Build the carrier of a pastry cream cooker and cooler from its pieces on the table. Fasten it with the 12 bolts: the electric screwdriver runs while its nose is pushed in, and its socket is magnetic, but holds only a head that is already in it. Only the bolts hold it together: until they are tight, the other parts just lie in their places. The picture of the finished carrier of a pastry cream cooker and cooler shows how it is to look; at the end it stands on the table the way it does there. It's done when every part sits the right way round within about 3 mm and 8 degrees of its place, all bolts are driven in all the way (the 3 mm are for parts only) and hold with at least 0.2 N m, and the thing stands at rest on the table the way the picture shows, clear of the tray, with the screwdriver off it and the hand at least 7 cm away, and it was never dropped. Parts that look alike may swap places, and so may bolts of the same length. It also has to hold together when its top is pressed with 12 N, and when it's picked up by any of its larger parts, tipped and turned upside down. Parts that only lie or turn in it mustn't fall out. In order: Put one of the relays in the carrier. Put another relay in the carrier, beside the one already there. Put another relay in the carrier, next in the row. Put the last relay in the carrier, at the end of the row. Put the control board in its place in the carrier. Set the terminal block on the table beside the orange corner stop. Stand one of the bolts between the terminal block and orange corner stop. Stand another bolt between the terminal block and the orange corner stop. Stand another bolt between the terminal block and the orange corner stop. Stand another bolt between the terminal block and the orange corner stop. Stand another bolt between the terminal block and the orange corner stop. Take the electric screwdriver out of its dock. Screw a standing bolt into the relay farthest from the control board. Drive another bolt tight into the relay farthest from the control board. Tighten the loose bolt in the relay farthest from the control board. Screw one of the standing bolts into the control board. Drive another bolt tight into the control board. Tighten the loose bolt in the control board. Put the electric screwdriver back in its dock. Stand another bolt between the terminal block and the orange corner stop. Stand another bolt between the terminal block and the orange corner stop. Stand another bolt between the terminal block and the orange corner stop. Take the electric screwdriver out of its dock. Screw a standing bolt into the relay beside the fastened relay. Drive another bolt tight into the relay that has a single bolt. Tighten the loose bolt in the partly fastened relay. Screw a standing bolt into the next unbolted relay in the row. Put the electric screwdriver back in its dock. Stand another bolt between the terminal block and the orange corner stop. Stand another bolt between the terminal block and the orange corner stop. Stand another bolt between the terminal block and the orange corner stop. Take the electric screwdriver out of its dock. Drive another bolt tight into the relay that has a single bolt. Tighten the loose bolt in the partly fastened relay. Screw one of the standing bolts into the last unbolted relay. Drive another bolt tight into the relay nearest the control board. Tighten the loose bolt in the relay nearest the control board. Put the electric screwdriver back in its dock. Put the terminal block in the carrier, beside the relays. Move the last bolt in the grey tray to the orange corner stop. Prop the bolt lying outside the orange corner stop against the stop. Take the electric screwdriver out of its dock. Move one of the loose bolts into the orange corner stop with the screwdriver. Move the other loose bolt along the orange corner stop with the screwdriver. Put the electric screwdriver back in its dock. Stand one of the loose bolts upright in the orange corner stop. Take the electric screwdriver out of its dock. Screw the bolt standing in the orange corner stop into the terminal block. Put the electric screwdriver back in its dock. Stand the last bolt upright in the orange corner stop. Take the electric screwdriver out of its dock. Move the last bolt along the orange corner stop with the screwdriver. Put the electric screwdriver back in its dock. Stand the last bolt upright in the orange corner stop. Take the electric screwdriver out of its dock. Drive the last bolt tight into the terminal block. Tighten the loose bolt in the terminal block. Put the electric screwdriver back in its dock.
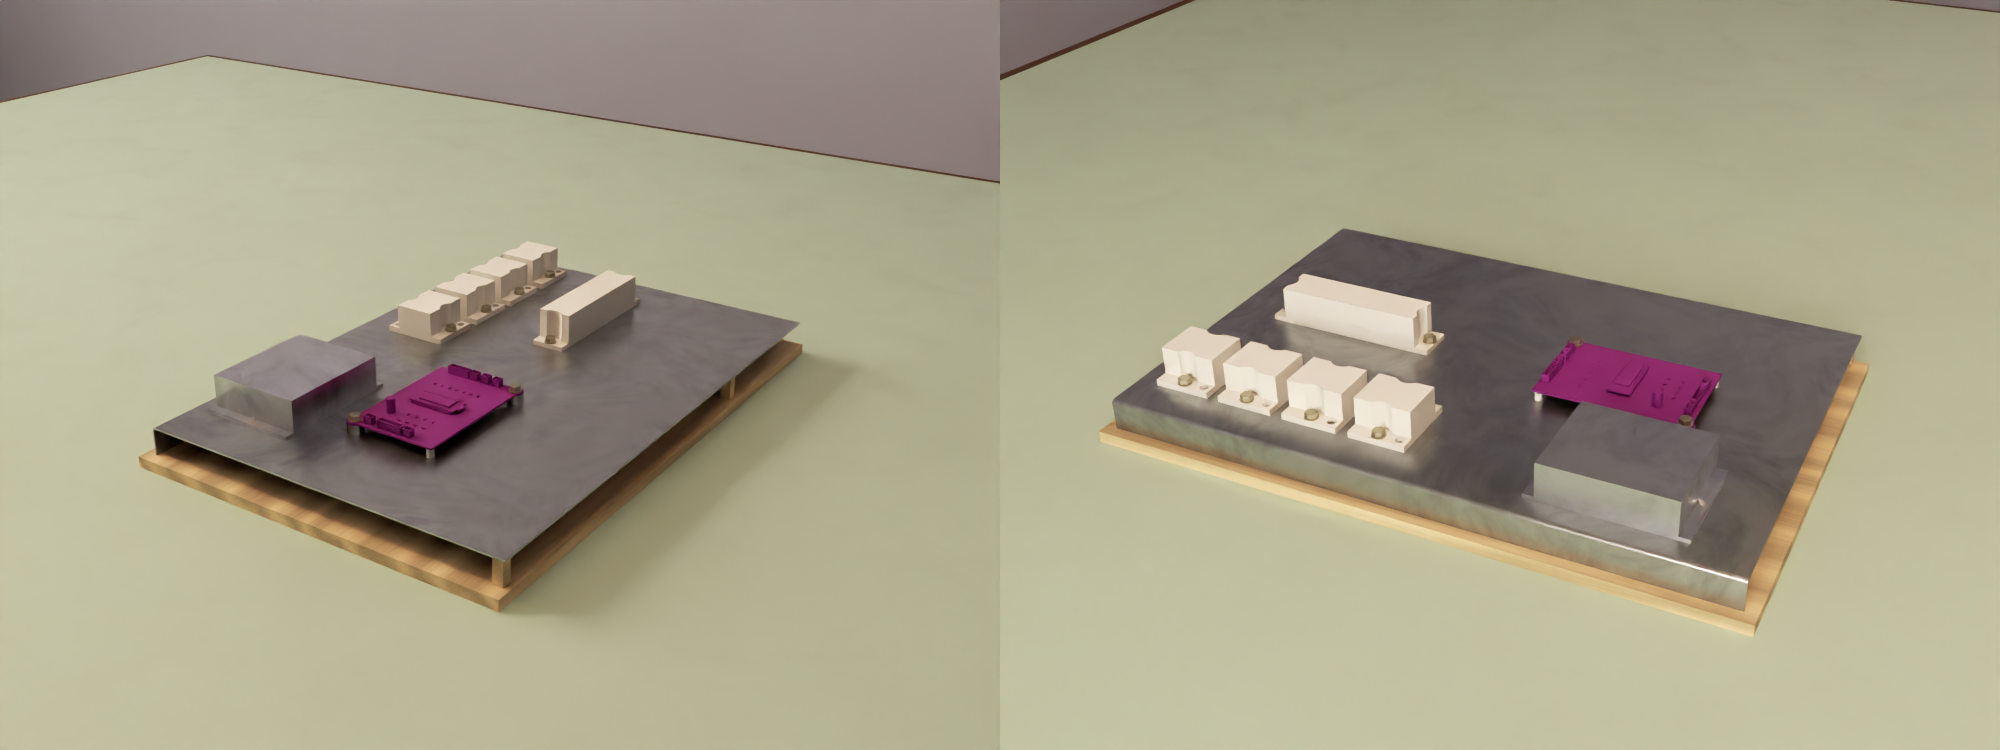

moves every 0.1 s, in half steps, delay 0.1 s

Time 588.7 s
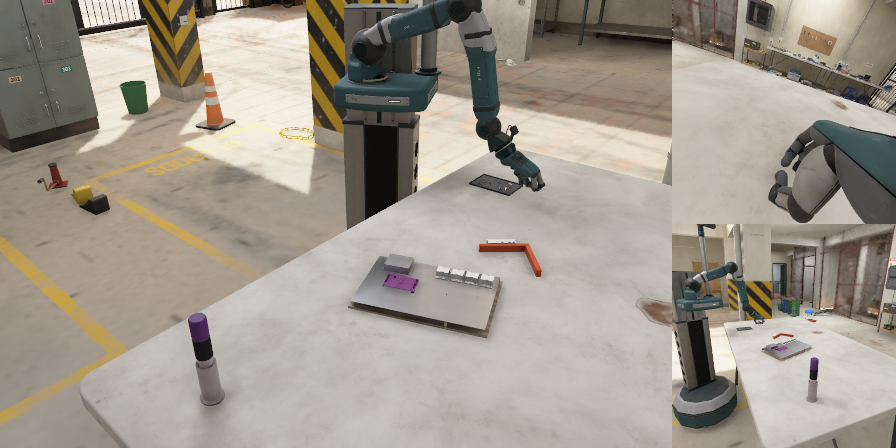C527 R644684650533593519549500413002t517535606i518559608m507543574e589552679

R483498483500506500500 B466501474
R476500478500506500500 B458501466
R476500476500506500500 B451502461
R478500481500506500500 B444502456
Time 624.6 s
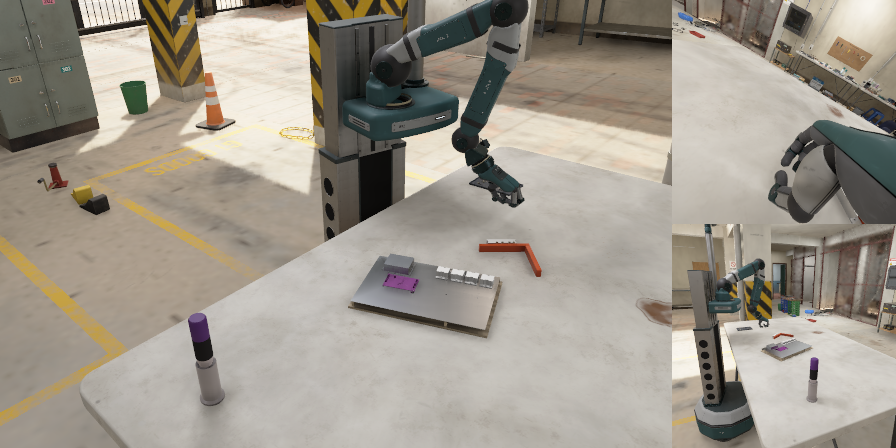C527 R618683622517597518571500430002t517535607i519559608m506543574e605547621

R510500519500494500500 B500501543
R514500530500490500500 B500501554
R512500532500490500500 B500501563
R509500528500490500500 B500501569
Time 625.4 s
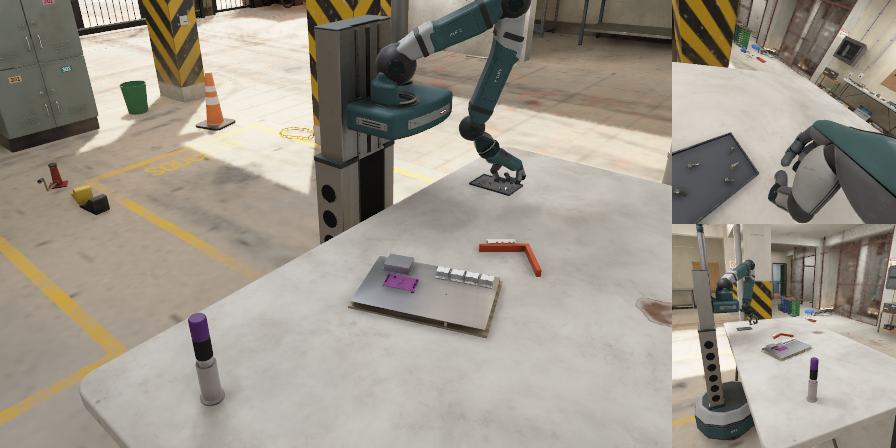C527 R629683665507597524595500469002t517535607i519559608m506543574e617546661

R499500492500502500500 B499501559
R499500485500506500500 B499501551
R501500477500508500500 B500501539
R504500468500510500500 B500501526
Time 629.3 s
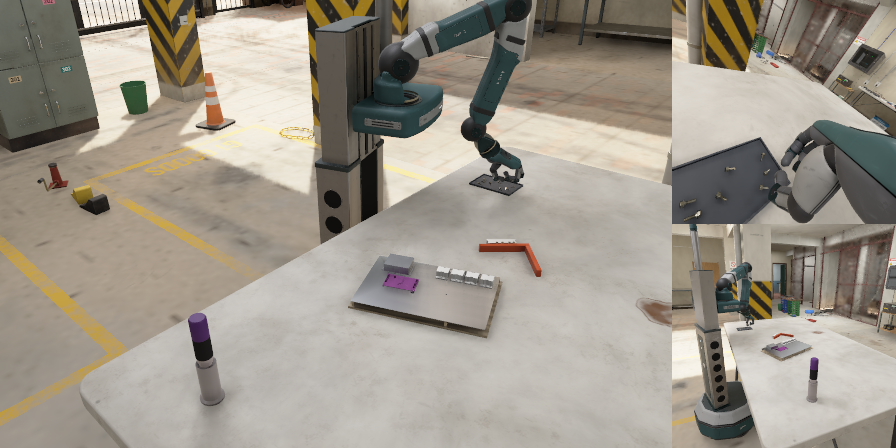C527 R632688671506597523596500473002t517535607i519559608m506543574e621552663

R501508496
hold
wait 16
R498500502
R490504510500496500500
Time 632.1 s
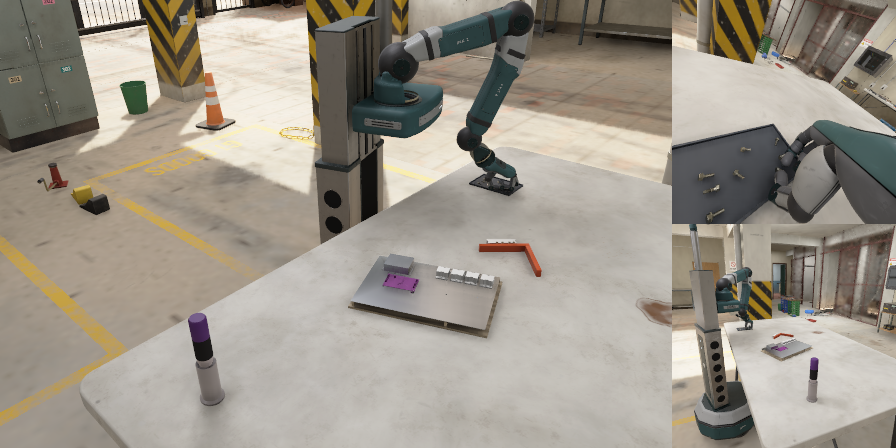C527 R628696673505597522597500478001t518535606i519559608m506543574e624561666

hold
hold
hold
hold
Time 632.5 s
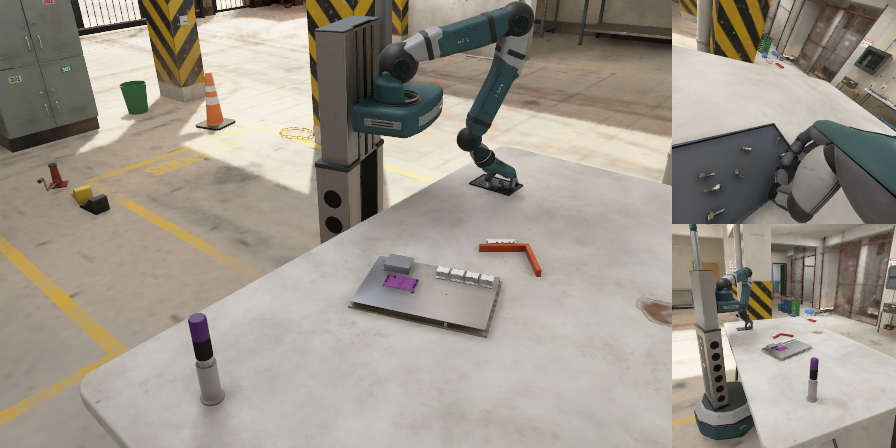C527 R628696673505597522597501477001t518535606i519559608m506543574e624561666

Rt499499501
hold
Rt499498501
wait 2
Rt499498502
hold
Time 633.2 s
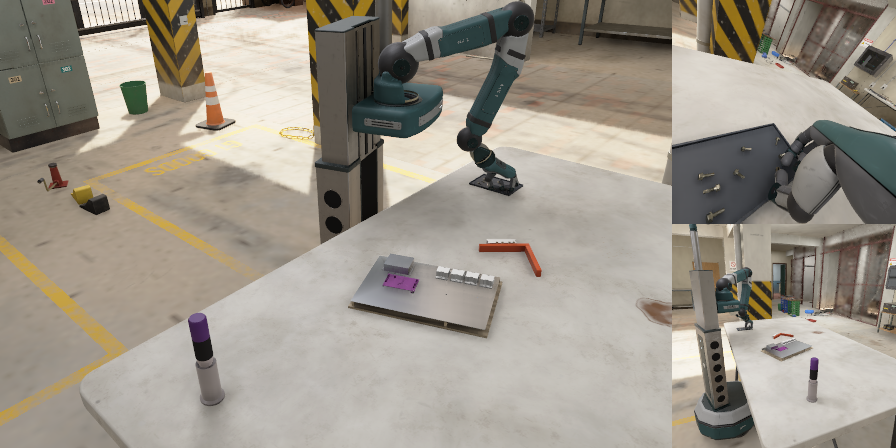C527 R628696673505597522597501477001t518535606i519559608m506543574e624561666

hold
hold
hold
hold
hold
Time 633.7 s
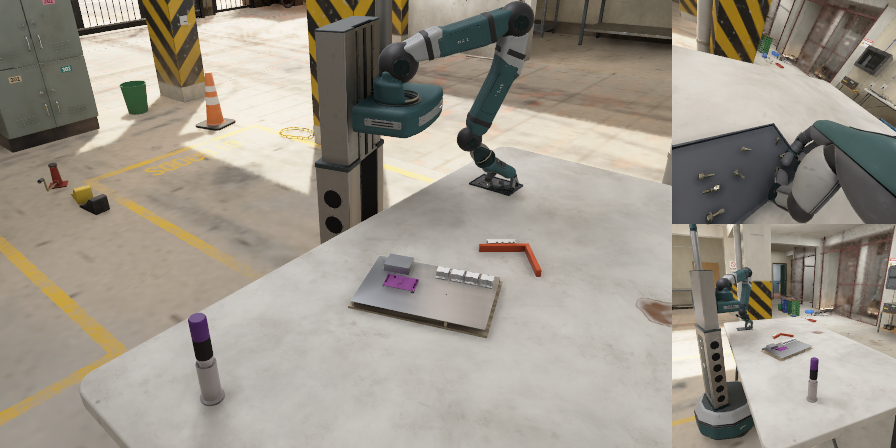C527 R628696673505597522597501477001t518535606i519559608m506543574e624561666

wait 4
Rt498498502
hold
Rt499503501i500495500
Rt500504500
Ri500495500
Ri501495500
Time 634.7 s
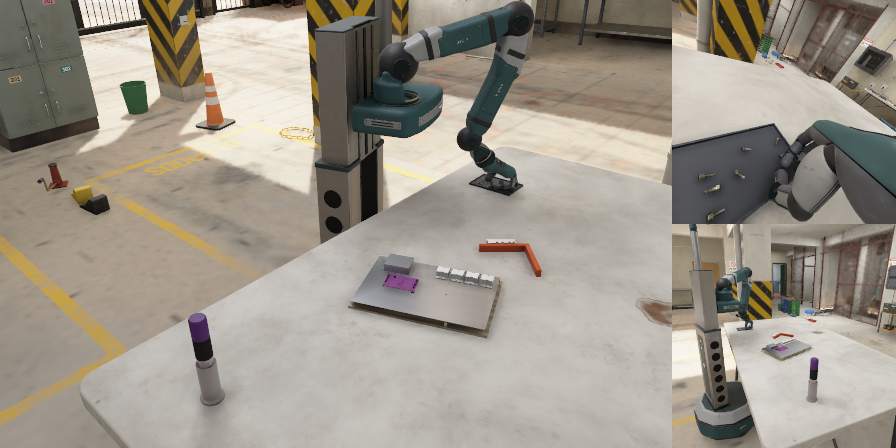C527 R628696673505597522597501477000t518538606i519556608m506543574e624561666

Rt499501500
R500500500t499503500
R500498500t499499500
R500494500t500501499i500498499m500500499
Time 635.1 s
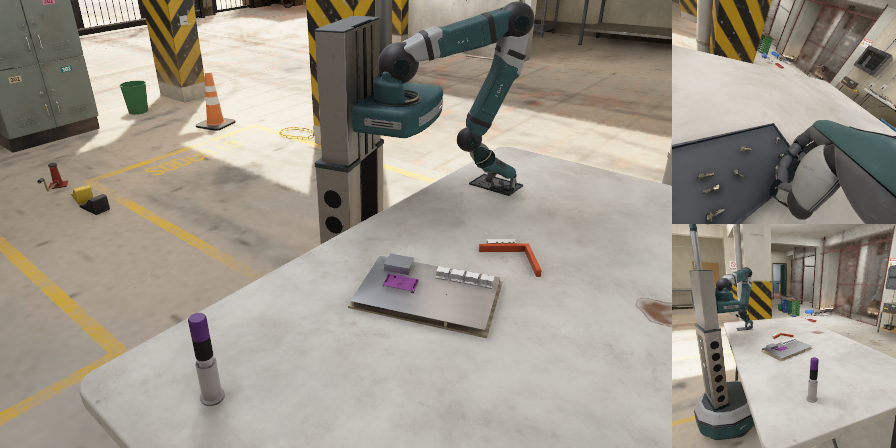C527 R628696673505597522597500477000t518539607i519552608m506543574e624561666

R500488500i500498498m500500497
R500482500t500502499i500497498
R500480500m500500497
R500480500m500500497
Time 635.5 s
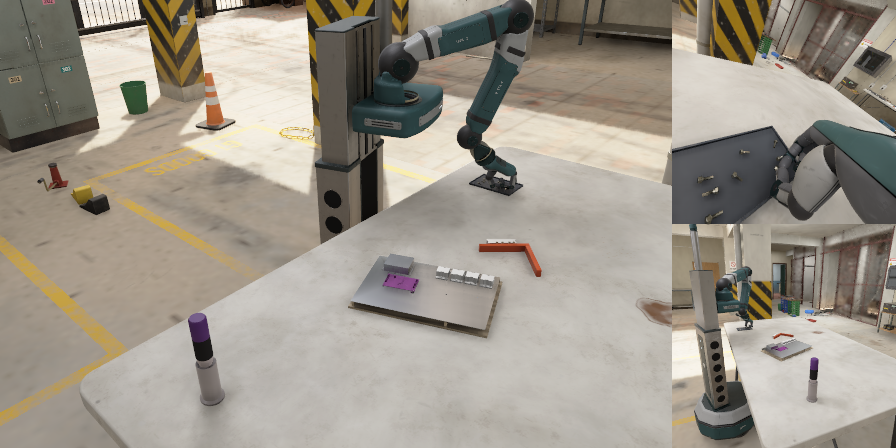C527 R628693673505597522597500477000t518539606i519552608m506543571e622557666

R500482500
R500488500
hold
hold
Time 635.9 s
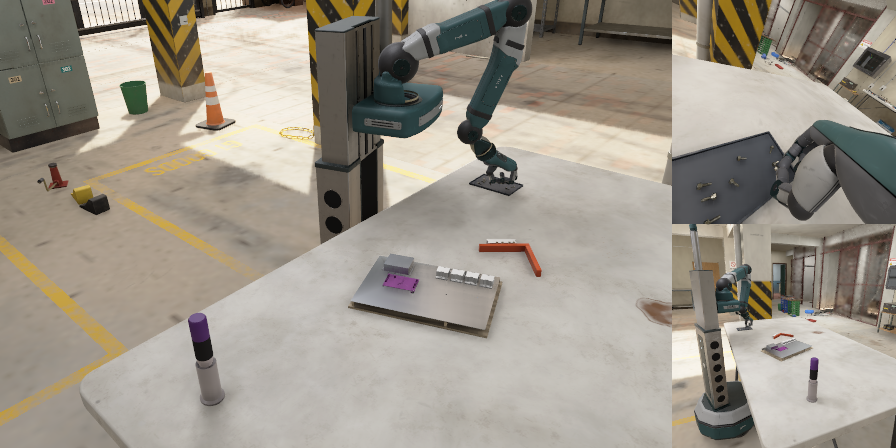C527 R628690673505597522597500477000t518539606i519552608m507543569e621554666

hold
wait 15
R500496492500504500500
R502484469502514498500
R504472444505524497500
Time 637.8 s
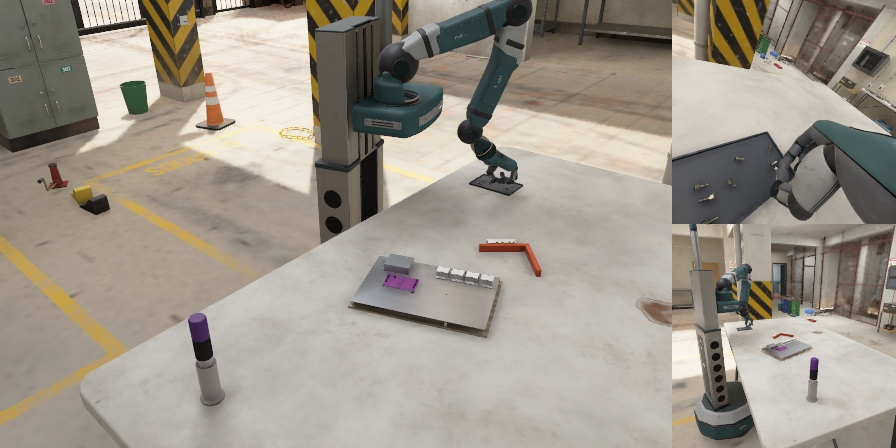C527 R629688670507597523596500473000t518539606i519552608m507543569e621553663

R502470422507534496500
R496476407507540496500
R491484400507542494500
R485492399505542495500
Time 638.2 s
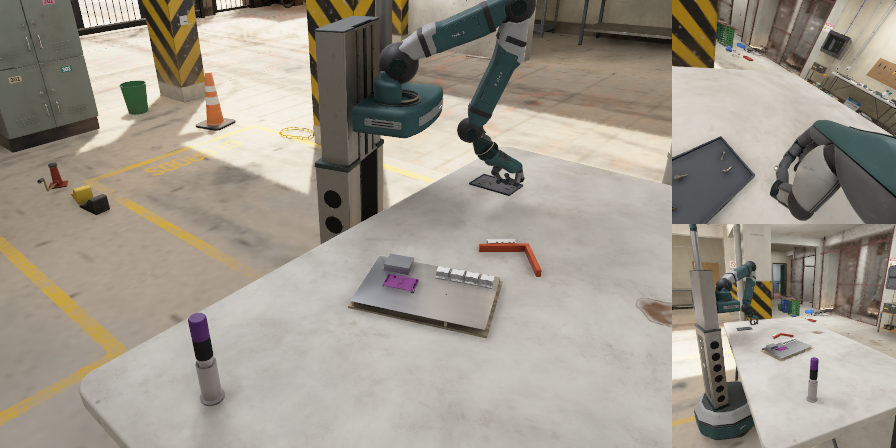C527 R629683652517595525585499447000t518539606i519551608m507543569e618549647

R478496398505542495500
R472500400505542495500
R467504403505542493500
R465504403503542493500
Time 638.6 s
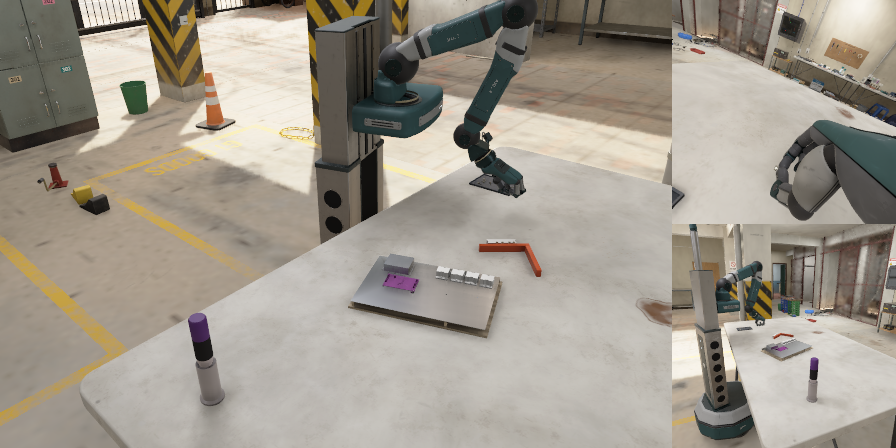C527 R625682634527594523567499426000t518539606i519551608m507543569e614550633

R463502404503540493500
R461502404503540493500
R459500404503540493500
R456500407503540493500
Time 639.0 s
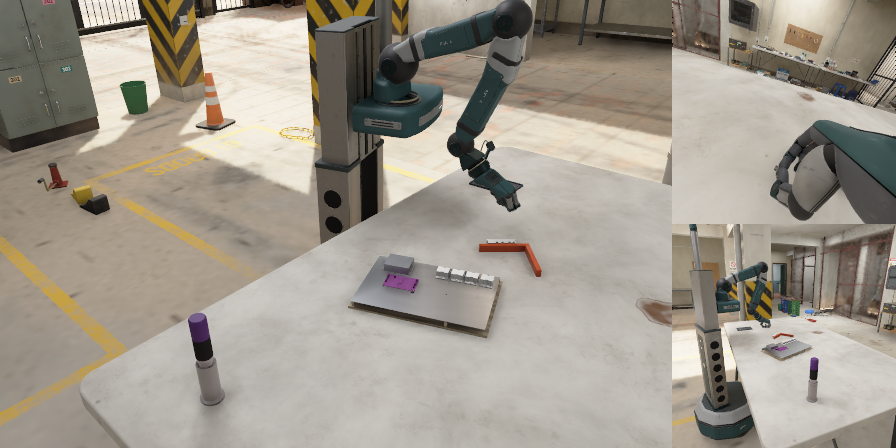C527 R618683614538591516542499409000t518539606i519551608m507543569e606552615

R452502410503538493500
R447508413501538494500
R440514419500538492500
R438518429501534494500
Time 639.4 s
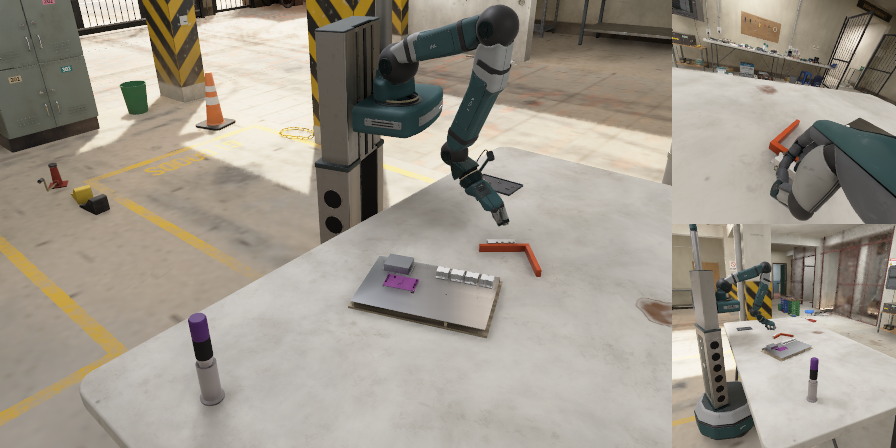C527 R606684593547588504511499401000t518539606i519551608m507543569e591555598

R445524444501528496500
R459526460499520496500
R475526479500512498500
R490522492
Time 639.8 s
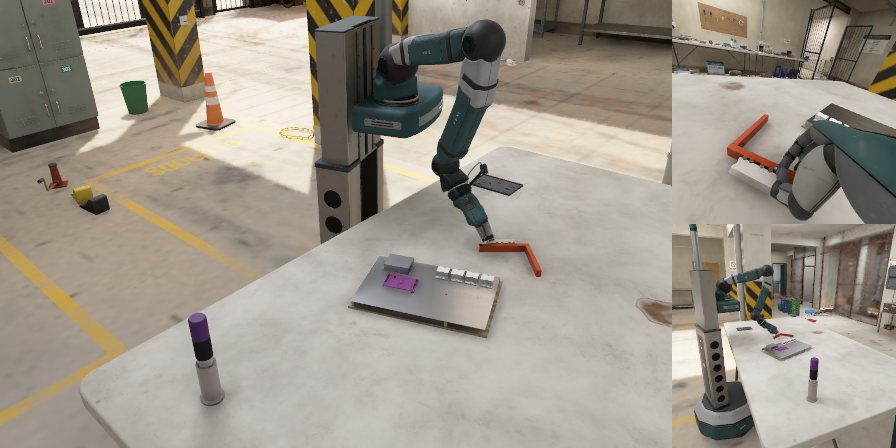C527 R598689584550587498495500400000t518539606i519551608m507543569e584561590

R496512499t500503498
hold
hold
hold
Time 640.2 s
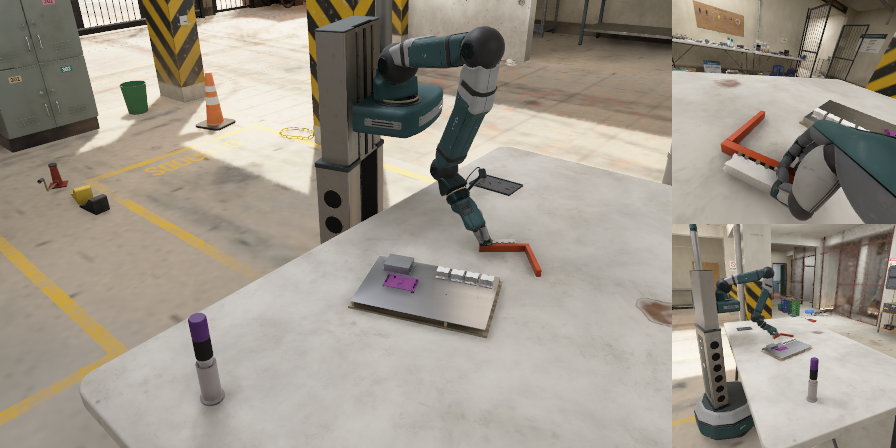C527 R597691584550587497495500400000t517539606i519551608m507543569e584563590

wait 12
R502502498
R503504495
R501504496
hold
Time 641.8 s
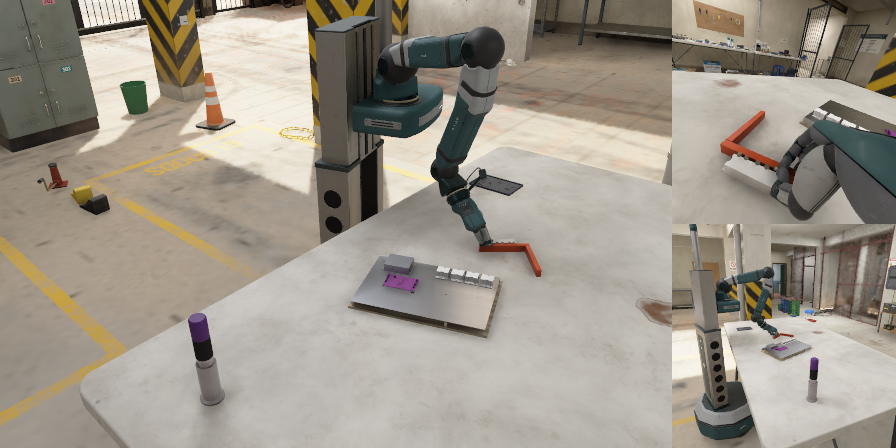C527 R598691583550587497495500400000t517539606i519551608m507543569e584563590

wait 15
R500500502
hold
hold
hold
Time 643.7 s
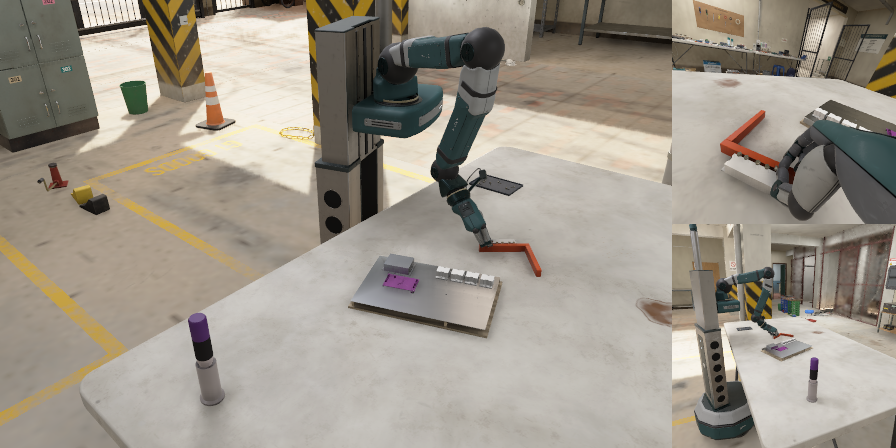C527 R598691583550587497495500400000t517539606i519551608m507543569e584564590

hold
hold
hold
hold
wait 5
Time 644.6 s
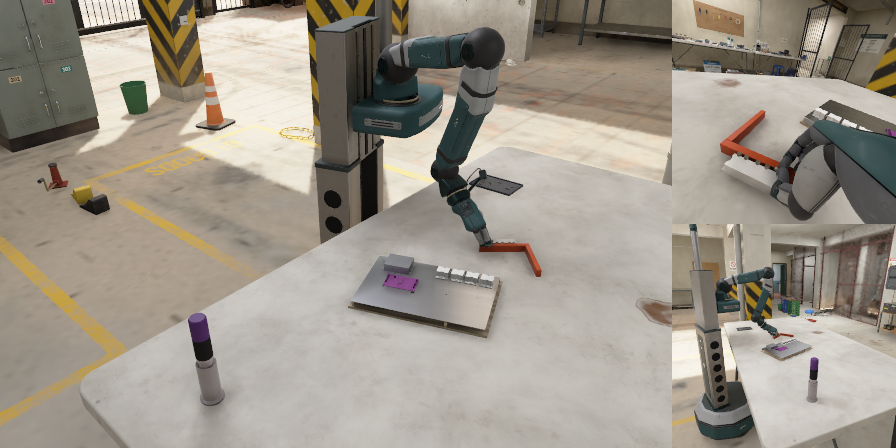C527 R598691583550587497495500400000t517539606i519551608m507543569e584564590

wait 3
Rt500502499i501498499
Rt500501500i500499500
Rt500499500i500501500
Rt500497500i499503500
Rt500496500
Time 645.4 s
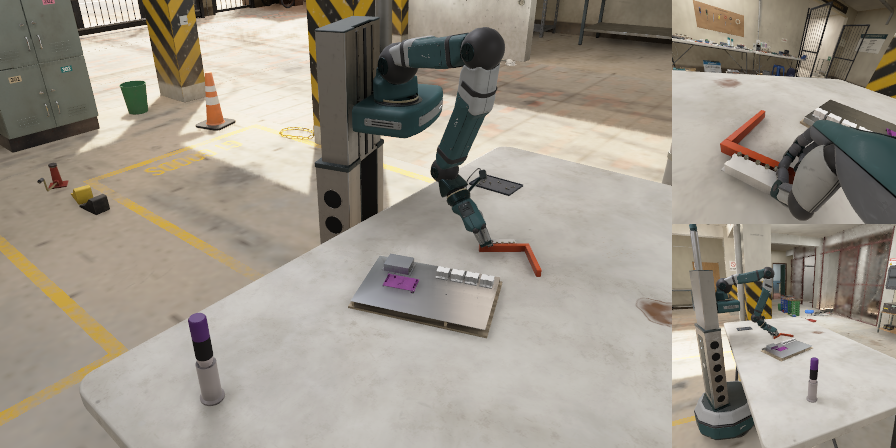C527 R598691583550587497495500400000t517538606i519552608m507543569e584564590

Rt500499500i499505500m500500502
hold
Rm500500502
hold
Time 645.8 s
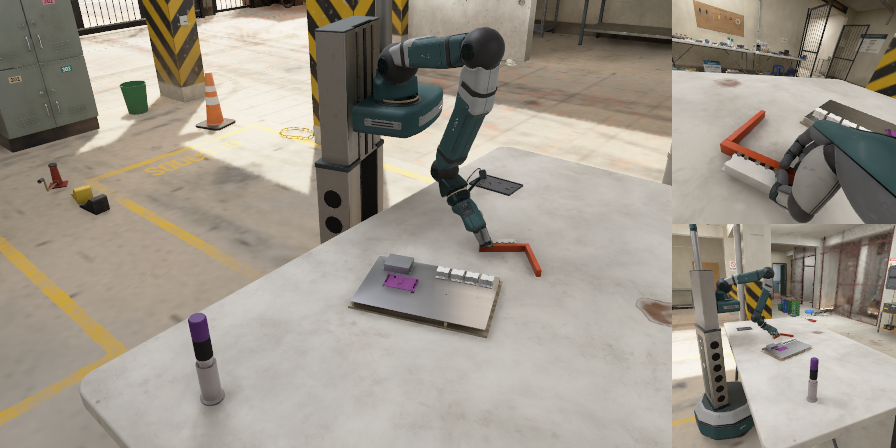C527 R598691583550587497495500400000t517537606i519556608m507543570e584564590

hold
hold
hold
Rt500496500i499506500m500500501
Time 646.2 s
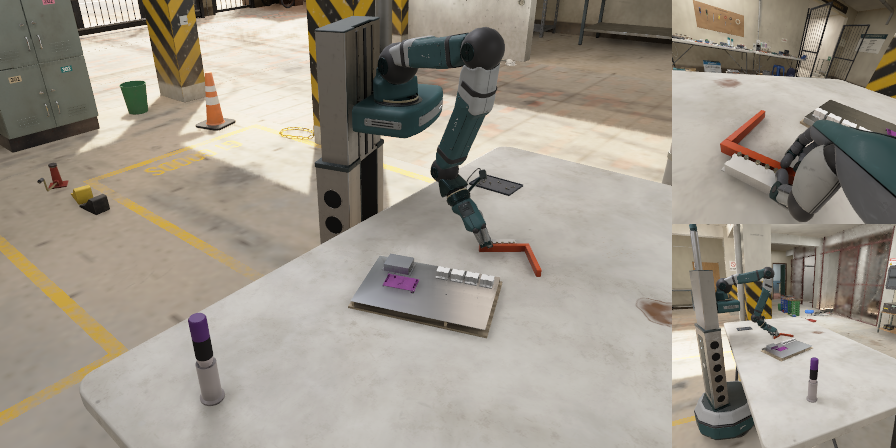C527 R598691583550587497495500400000t518537606i518557608m507543571e584564590

Rt500494501i499508500m500500502
hold
Rt500497500i500502500m500500502
hold
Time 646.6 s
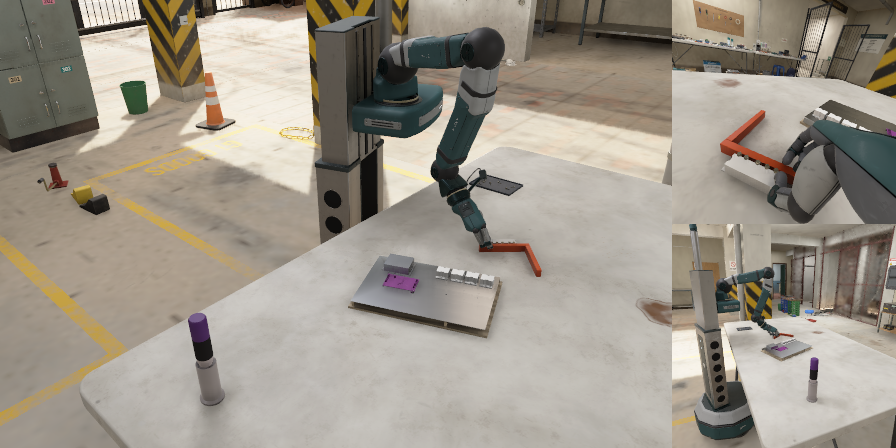C527 R598691583550587497495500400006t517532607i518564608m507543572e584564590

Ri500499500m500500502
R500498500i500499500
R498490500
R496480501
